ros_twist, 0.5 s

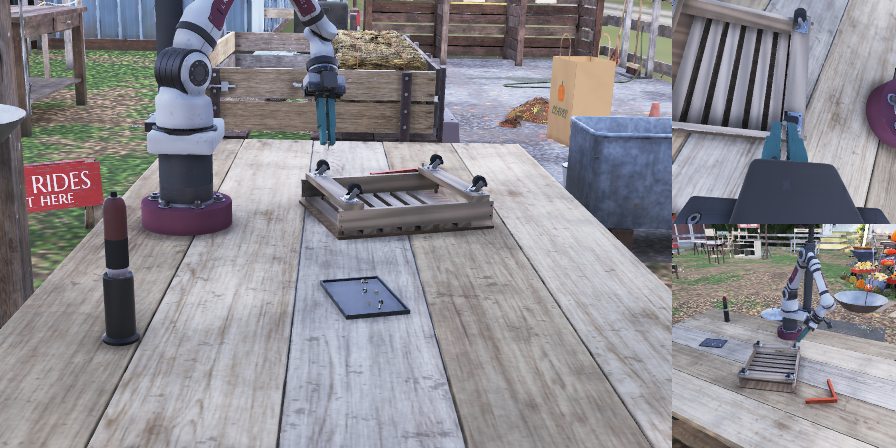R 265 173 135, 8 -52 -85, -94 -32 11, 6. Camera 271 -1607 475, 1 96 -28, 100 0 2

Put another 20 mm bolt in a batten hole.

twist: {linear: {x: -0.032, y: 0.013, z: -0.065}, angular: {x: 0.06, y: -0.15, z: -0.17}}
gripper: {position: 0.004}
